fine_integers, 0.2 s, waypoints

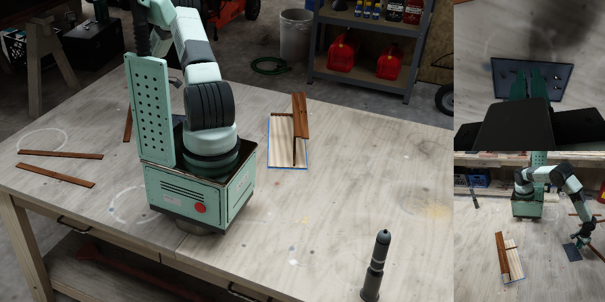R 359 393 53, 1 -1 -100, 86 52 1, 10. Camera -927 -554 1003, 72 37 -58, 45 -89 -1
35926,39311,5294,15341,27241,-28,1013

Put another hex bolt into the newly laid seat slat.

35637,39985,4093,14802,27397,-218,1013
